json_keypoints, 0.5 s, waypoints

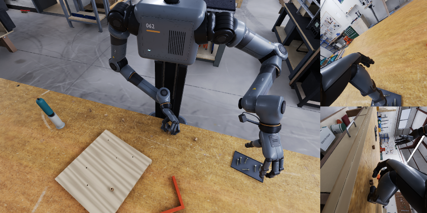R 326 78 771, 73 -15 -67, 37 90 21, 13, tips 17 26 107, 26 67 109, 6 43 75, -13 41 66. L 456 446 951, 0 0 -100, -90 -43 0, 96, tips 17 13 122, 29 -106 123, 6 -107 125, -18 -107 121. Base. Camera 780 136 1542, -63 -15 -76, -25 97 2
{"right": {"points": [238.1, 96.1, 851.3, 319.5, 63.2, 767.9, 331.8, 93.0, 774.6], "thumb": [17.2, 25.8, 107.4], "index": [25.8, 67.0, 108.6], "middle": [5.6, 43.4, 75.0], "ring": [-13.1, 40.5, 66.4]}, "left": {"points": [456.2, 446.5, 1071.2, 403.6, 421.3, 951.4, 508.3, 471.1, 951.0], "thumb": [16.9, 12.7, 121.9], "index": [29.1, -106.0, 123.5], "middle": [5.6, -106.9, 124.6], "ring": [-18.0, -107.0, 121.0]}, "base": [0.0, 0.0, 0.000]}

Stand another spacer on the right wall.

{"right": {"points": [238.5, 96.0, 847.4, 320.5, 64.9, 764.2, 331.4, 91.2, 770.2], "thumb": [17.2, 29.8, 107.4], "index": [25.8, 64.0, 108.6], "middle": [5.6, 43.5, 74.3], "ring": [-13.2, 40.6, 66.5]}, "left": {"points": [456.6, 446.0, 1071.1, 404.0, 420.7, 951.3, 508.8, 470.5, 950.9]}, "base": [0.5, 0.0, 0.000]}
